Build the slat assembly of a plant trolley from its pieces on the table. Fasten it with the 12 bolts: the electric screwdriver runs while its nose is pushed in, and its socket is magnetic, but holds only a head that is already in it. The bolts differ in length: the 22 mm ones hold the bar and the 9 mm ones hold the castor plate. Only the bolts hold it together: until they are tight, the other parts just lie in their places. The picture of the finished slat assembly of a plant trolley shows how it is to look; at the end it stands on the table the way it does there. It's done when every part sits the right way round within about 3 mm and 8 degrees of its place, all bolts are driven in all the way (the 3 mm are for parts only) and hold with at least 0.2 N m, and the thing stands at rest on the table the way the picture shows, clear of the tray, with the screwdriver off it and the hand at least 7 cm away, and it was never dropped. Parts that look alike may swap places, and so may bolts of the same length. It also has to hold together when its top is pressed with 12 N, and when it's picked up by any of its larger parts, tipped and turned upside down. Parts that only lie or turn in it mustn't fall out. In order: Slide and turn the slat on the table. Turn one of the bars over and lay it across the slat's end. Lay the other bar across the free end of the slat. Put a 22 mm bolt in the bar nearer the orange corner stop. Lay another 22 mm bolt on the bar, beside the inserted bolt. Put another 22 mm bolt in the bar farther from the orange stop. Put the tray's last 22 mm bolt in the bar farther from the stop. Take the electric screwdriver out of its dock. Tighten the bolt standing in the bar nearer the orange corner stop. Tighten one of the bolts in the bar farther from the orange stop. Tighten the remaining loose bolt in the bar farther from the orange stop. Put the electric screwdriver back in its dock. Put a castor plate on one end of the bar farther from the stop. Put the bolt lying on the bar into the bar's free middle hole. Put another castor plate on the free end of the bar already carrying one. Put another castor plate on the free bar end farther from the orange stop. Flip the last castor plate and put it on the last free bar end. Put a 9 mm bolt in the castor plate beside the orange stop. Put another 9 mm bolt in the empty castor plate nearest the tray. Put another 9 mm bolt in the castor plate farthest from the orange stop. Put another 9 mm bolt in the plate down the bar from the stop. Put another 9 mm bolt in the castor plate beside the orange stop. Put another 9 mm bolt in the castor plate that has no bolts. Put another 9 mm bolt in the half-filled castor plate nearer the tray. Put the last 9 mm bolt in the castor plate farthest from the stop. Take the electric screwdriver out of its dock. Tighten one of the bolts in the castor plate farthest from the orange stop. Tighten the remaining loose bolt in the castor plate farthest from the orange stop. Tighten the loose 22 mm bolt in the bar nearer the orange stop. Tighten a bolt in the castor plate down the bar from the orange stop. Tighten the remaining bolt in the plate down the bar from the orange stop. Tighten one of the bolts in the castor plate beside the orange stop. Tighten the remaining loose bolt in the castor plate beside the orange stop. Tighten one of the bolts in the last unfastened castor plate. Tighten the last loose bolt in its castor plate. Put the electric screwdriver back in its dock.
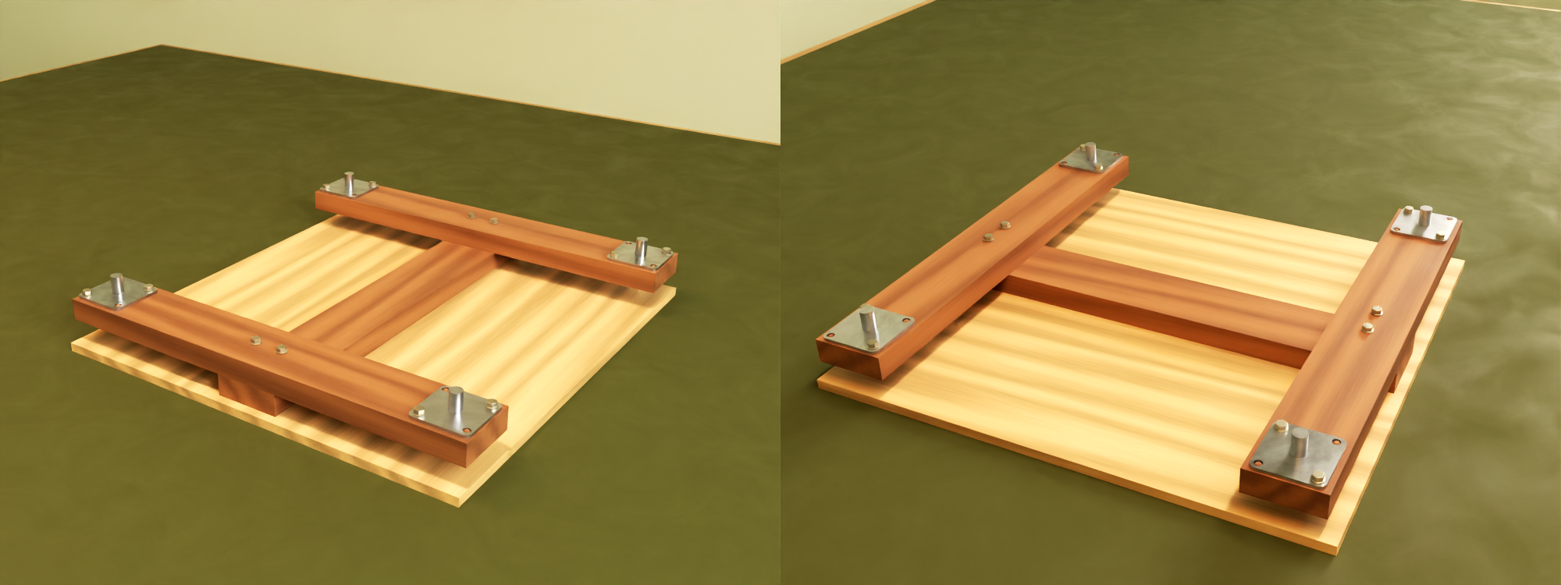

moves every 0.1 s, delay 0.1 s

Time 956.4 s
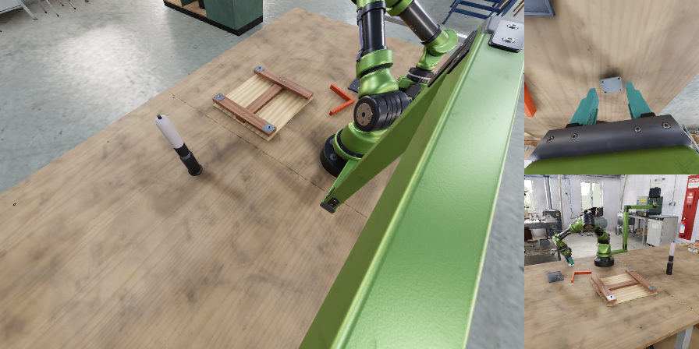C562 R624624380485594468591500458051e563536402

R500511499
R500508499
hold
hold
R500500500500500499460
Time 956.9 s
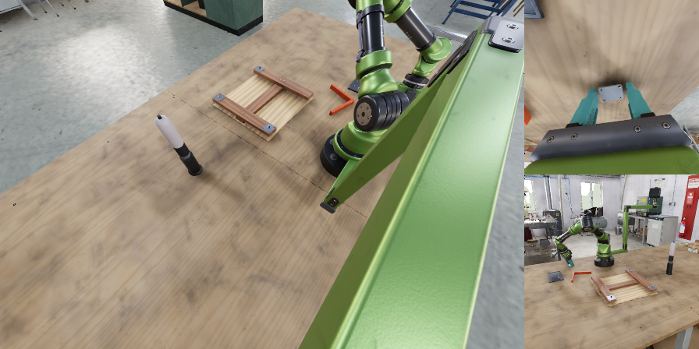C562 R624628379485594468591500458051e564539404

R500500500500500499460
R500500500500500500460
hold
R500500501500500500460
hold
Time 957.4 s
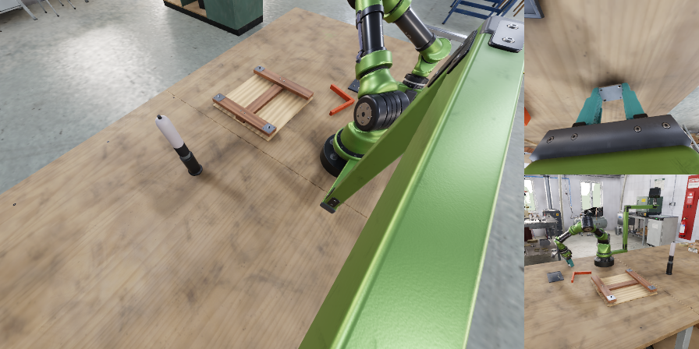C562 R624628379486594468591500458037e564539404

R500500500
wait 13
R500499500
R500495500
R500491502501499500500
R499487506502496501500
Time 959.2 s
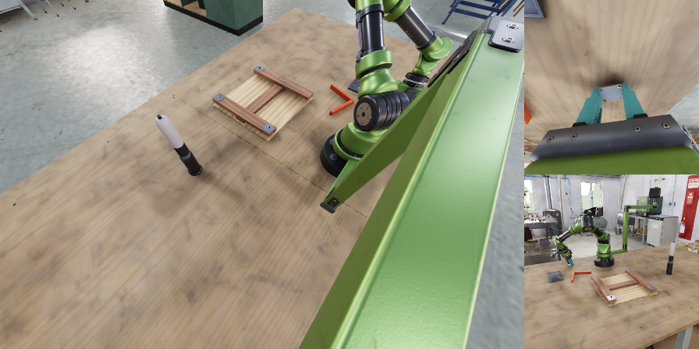C562 R624627380486594469591499459037e563538403

R499486511503493502500
R498489520505488502500
R496493527507484503500
R493497532508481503500
R490500535509479503500
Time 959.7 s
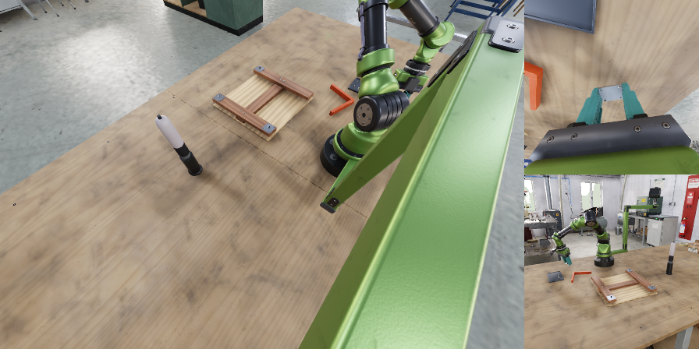C562 R623621390488596475598506479037e561531399

R488502536510479504500
R486502536510479504500
R484501536509479503500
R483501535508480503500
R482501533508480504500
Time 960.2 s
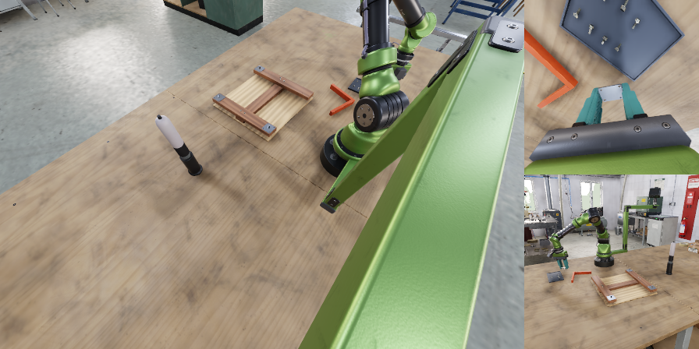C562 R615622410490599487597513521037e558526394

R480501532509480504500
R478500530509481504500
R477500529508482503500
R476500528508482503500
R474501528508481504500
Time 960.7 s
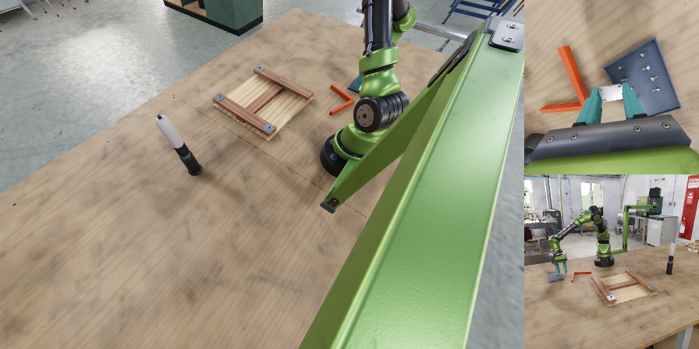C562 R604623426486599498582513556037e558524392

R473502526508482504500
R472502524507483503500
R470500524507482503500
R469499523507482504500
R469499522508483504500
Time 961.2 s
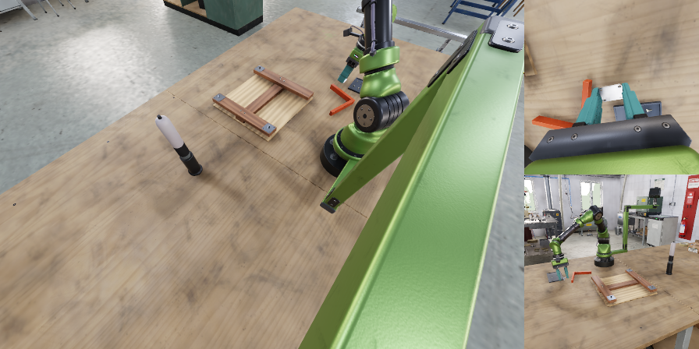C562 R588623440479598505557508582037e557523391

R470500519507484504500
R472502516506486503500
R477505513505489503500
R484507509504492502500
R491509505503495501500
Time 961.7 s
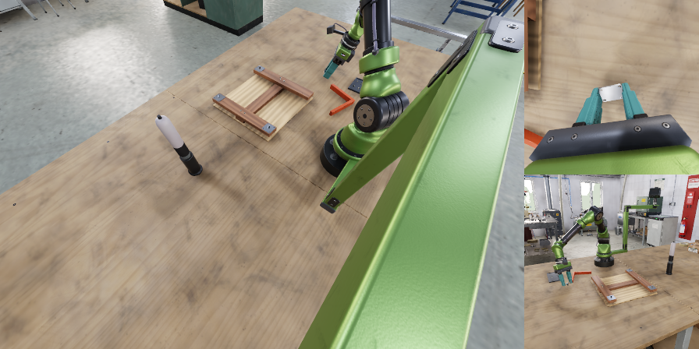C562 R573625449471595509533501594037e556524391

R495509502e496506504
R499508500
R500506499
R500504499
hold
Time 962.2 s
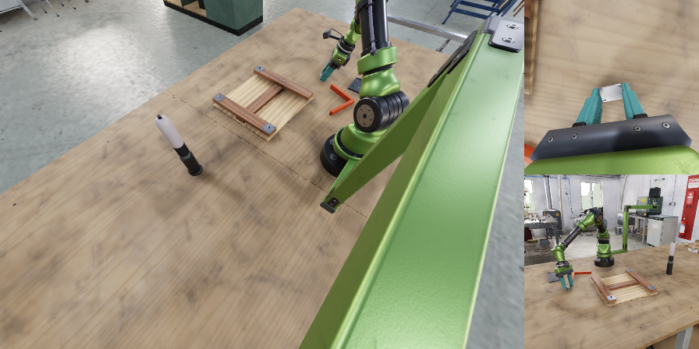C562 R571629450470595510530499595037e555526393

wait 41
R500501500
hold
hold
hold
hold
hold
hold
hold
hold
hold
hold
R500501500500500500515
hold
hold
hold
R500499500
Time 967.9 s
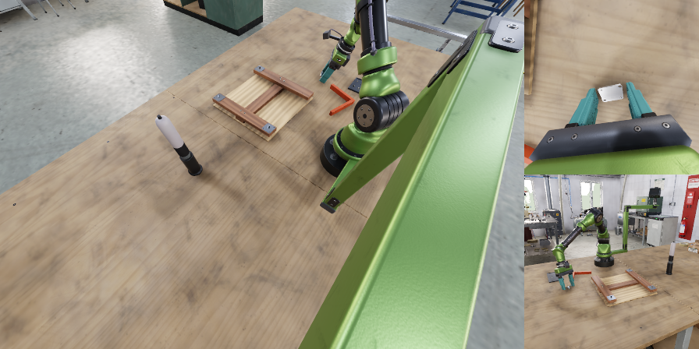C562 R571629450470595510530499595052e555526393

R500495500
R500491500499500498500
R499488500497500494500
R498487500495500489504
R498487501493500482500
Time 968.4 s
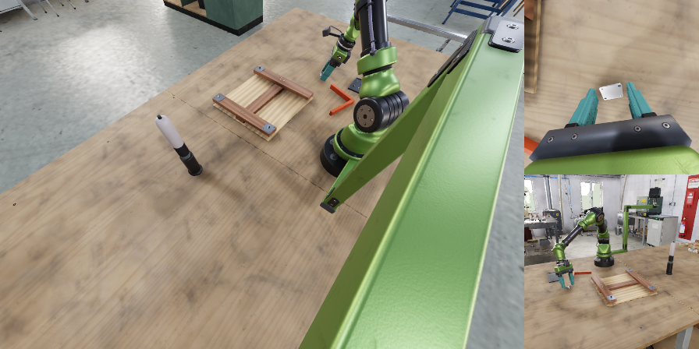C562 R571626450474596508530500595052e553525392

R498489501491499476500
R497491501490499470500
R496493501489500467500
R495495501490500468500
R496497501492500472500
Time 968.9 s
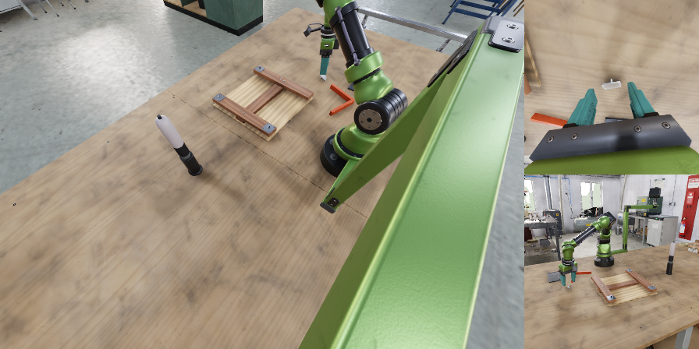C562 R570620451521597492530501595056e533534388

R497500501494500478500
R498503501496500485500
R500504501498499492500
R500504500499499497500
hold
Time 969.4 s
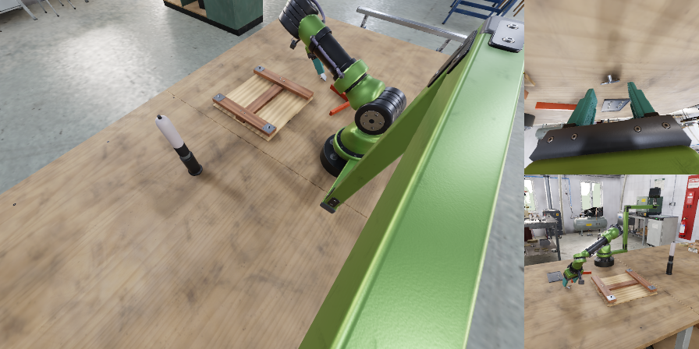C562 R569620451554582483530500595056e522549389

hold
R500501500500500500500
hold
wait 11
R500501500500500500494
R500504500
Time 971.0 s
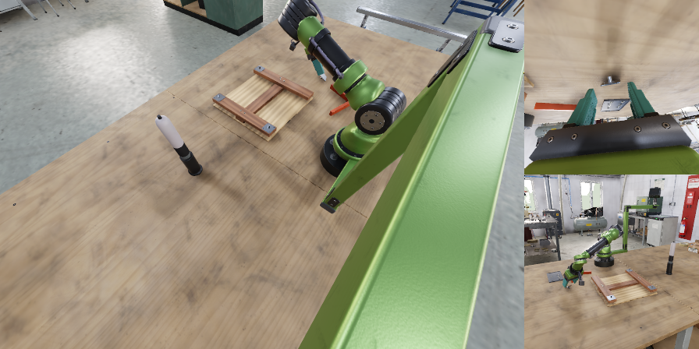C562 R569620451555582483530500596056e522549389

R500509500
R500514499
R500516499
R500513500
R500509500
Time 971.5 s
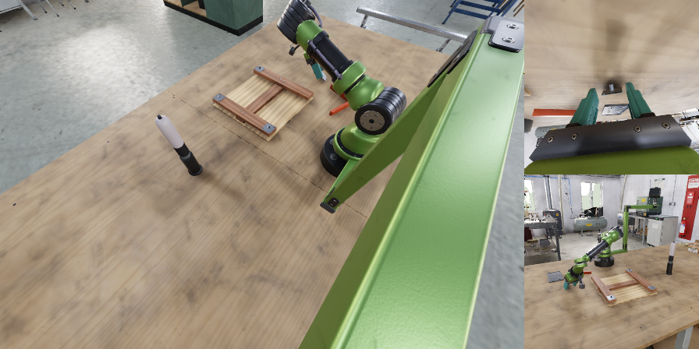C562 R568626451555582483530500596050e521552390

hold
R500501500
R500500500500500500460
R500500500500500500460
R500500500500500500460
hold
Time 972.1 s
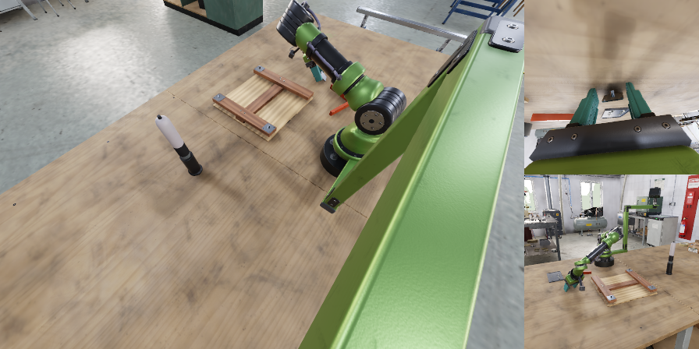C562 R569628451555582483530500596050e521554390

R500500500500500500460
hold
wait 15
R500498500
R500494499499500501500
R499491498497498503500
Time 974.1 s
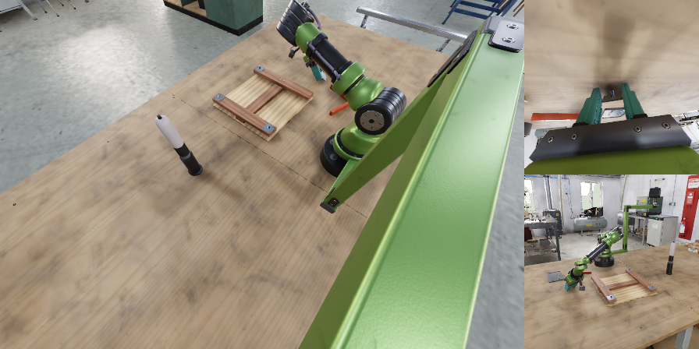C562 R569628451555582483529500596037e521553390

R498490496495496507500
R496491494491494512500
R495493492487491517500
R493496490485488521500
R493498488485487525500
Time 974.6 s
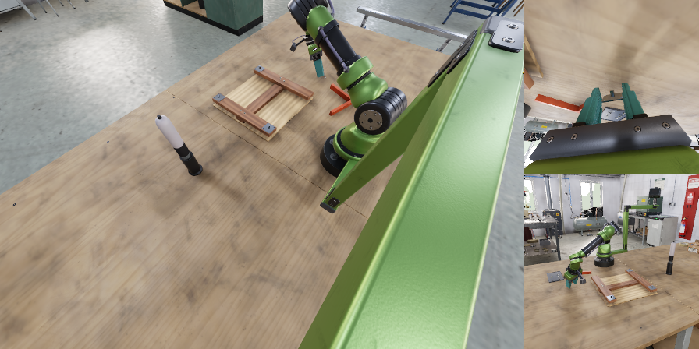C562 R567623448539588475515521597037e527545391

R493499487485487527500
R493498487486486527500
R492497488488486528500
R492497488489486529500
R493497488490486530500
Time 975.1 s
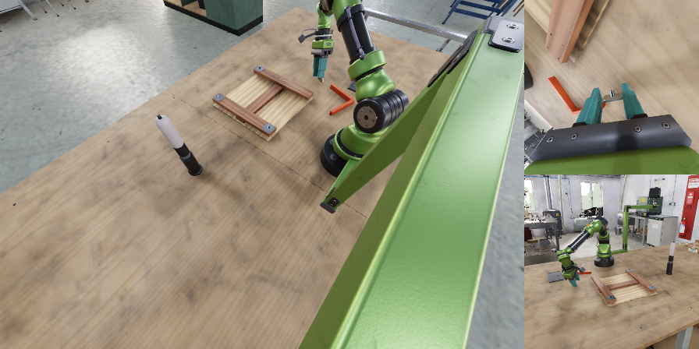C562 R562622441501590456474543586037e544537397

R493497488491487530500
R493496488493488530500
R494496488494488531500
R495496489495489531500
R495496490496491530500
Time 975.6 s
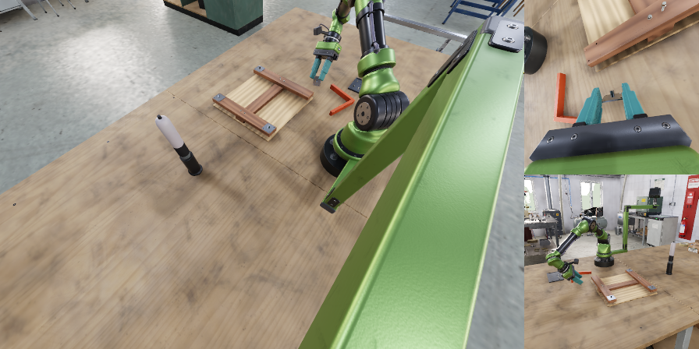C562 R559620434466572440433526569037e562538403

R495498491498493525500
R497500493499495519500
R498501496499496513500
R499503499499498507506
R500504501
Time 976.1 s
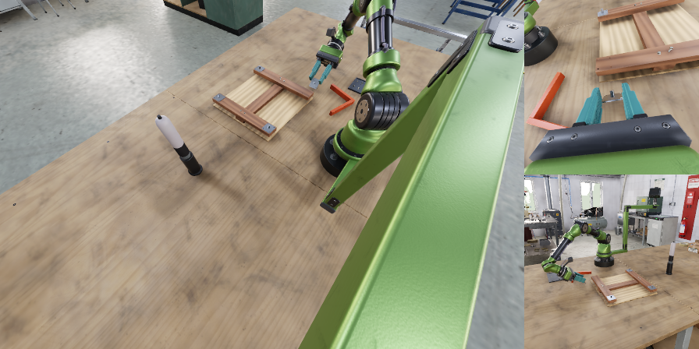C562 R557620431449554433421501561037e574543407

R503505502
R504505504500500500500
R504504506
R504504506
R504503506
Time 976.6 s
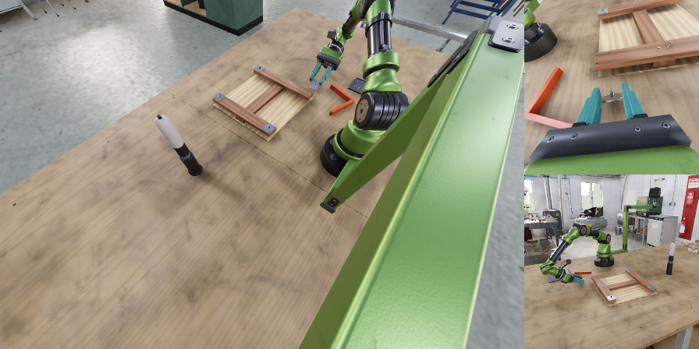C562 R558622433449553433421500561038e576547408

R504504505
R504505505
R503506504
R503506503
R502506502
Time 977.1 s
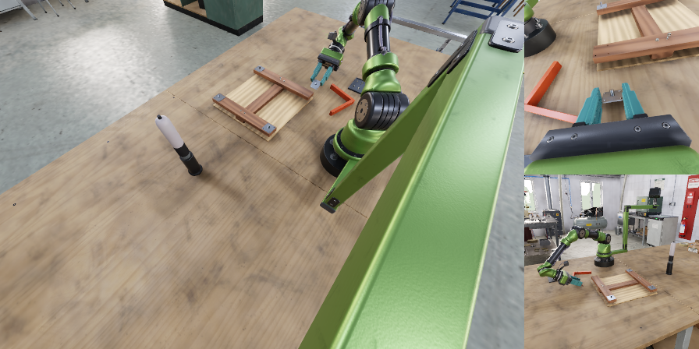C562 R560625435449553433421500561038e578552410

R502506502
R501505501
R501503501
hold
R500501500
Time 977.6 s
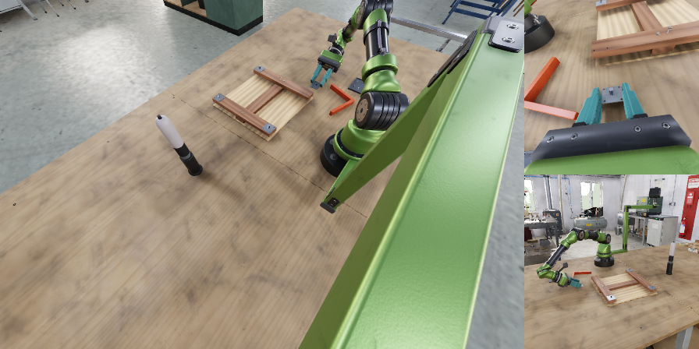C562 R561627436449553433421500561038e579554411

R500501500
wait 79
R500500500500500500515
R500500500500500500510
hold
hold
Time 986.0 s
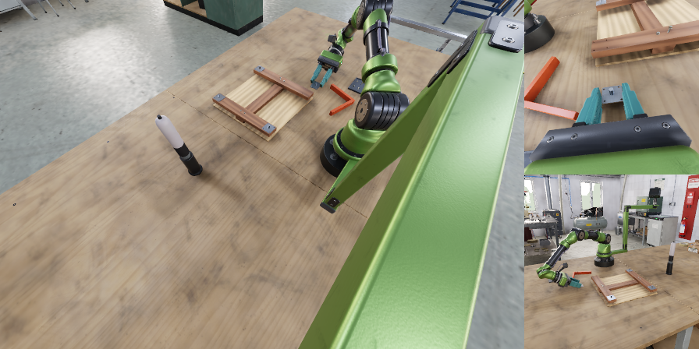C562 R561627436449553433421500561038e579555411

hold
hold
hold
R500498500
R500494500
R500489500503500497500
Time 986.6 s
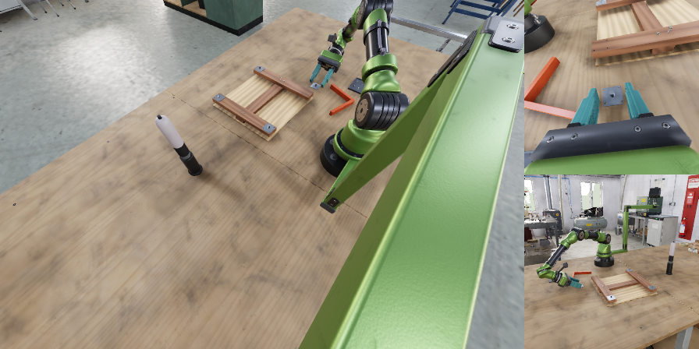C562 R561627436449553433421500561048e579554411

R500486501506501493500
R500487500510501487500
R500490499515502481500
R500493499520503476500
R501497500524505473486e456452462
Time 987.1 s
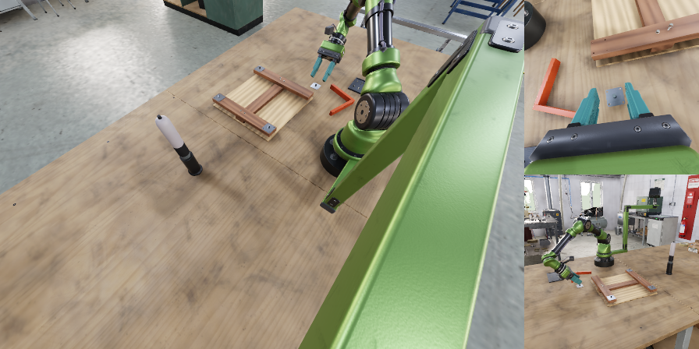C562 R561620436462575446423507564048e570539404

R501498502527505472500
R502497502528506472500
R503498502527506474500
R503499502526506477500
R502501502523505481500
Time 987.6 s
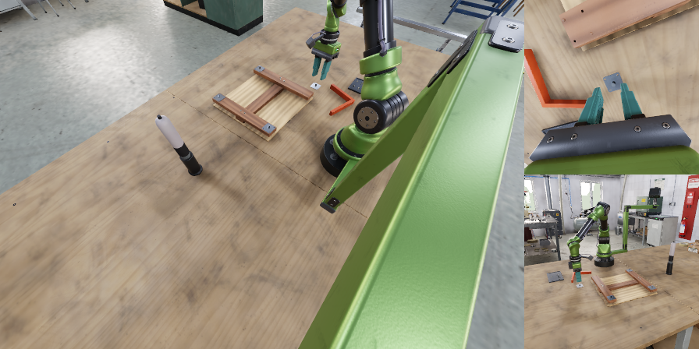C562 R562619436504600494435507576034e549517381

R501503502517503486500
R501506501511502492500
R500507500505501496500
R500505500
hold
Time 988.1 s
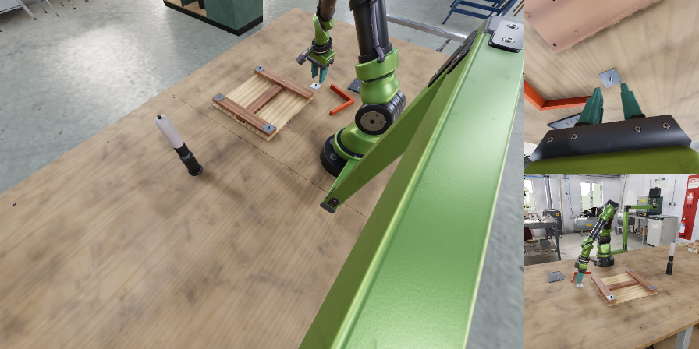C562 R562621437522596516439501579034e538515370

hold
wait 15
R500501500501500500488
R500503500
R499507500
R500512500
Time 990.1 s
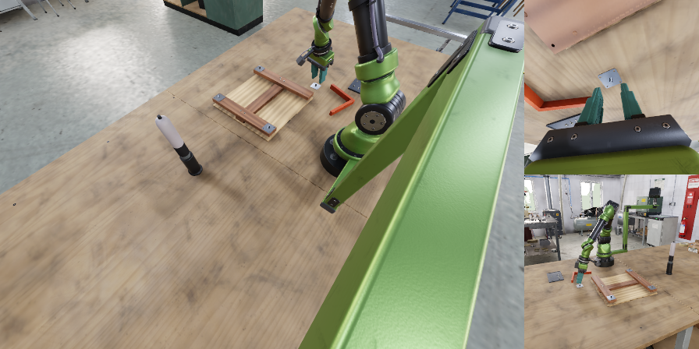C562 R562622437522596517439500579033e538515370

R500514500
R500512500
R500508500
R500504500
hold
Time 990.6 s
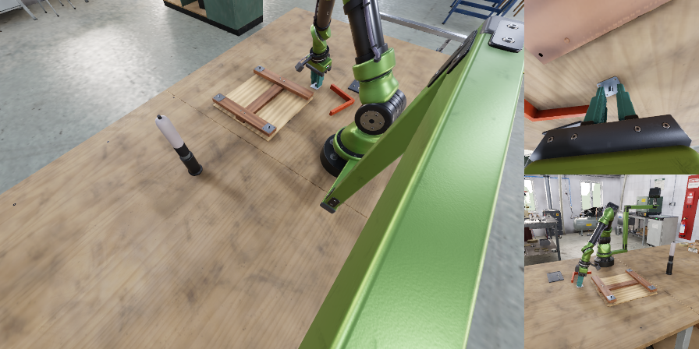C562 R562628437522596517439500579022e537518374

hold
R500500500500500500478
hold
hold
hold
hold
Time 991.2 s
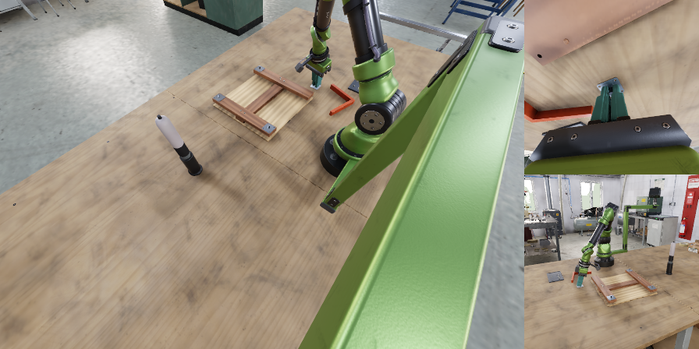C562 R562629437522596517439500579007e537518374

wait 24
R500497500
R500493500
R499489499499497500500
R498487498497492500500
R497487497496486500500
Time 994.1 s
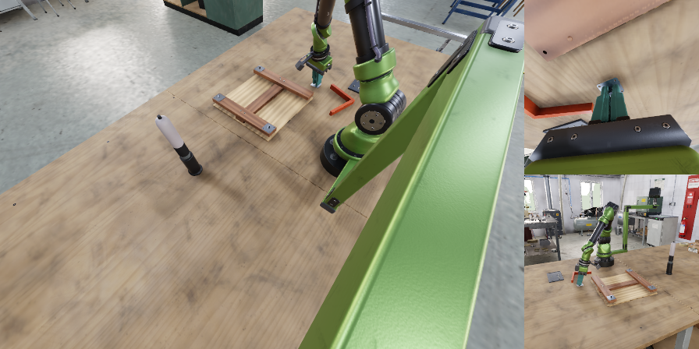C562 R562626437522596517438500578007e538517372

R496487495494480500500
R494490492492473501500
R492494491492468501500
R492496490492465501500
R492496491492464501500
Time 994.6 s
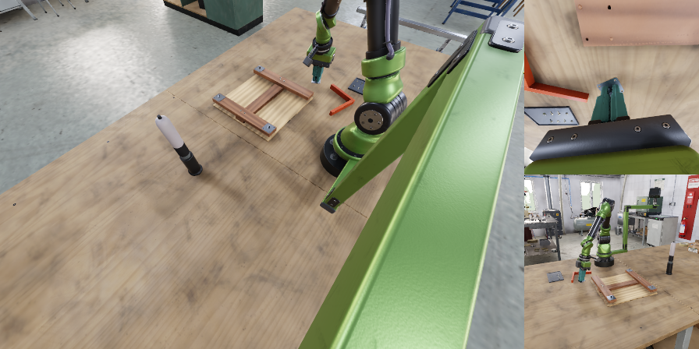C562 R559620433515598513411507545007e546511369

R493496491493464502500
R493497490493464503500
R493497490494464503500
R492496490495464503500
R492496490496463503500
